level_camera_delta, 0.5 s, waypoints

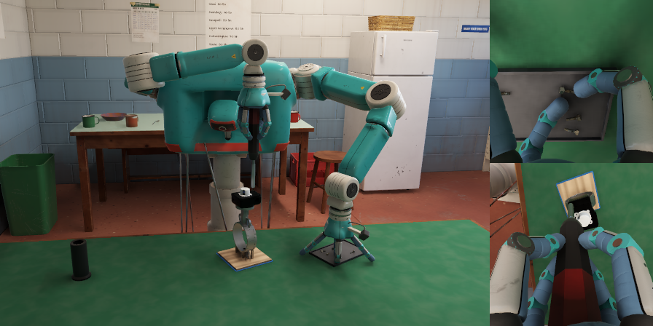R 25 239 1146, 1 100 0, -54 1 -84, 21, tips 0 -17 123, 18 0 123, 0 17 123, -16 0 123. L 264 585 1108, 0 100 -1, -16 -1 -99, 13, tips 0 13 111, 95 0 110, 0 -14 111, -96 0 109. Base. Camera 587, 0 27 96, 100 -1 0

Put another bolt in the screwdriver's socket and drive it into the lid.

R500506499500500500485t501521487i469496479m504471481r527496482 L500503502500500500504t500502502i501500499m500498503r500500500 B500500500
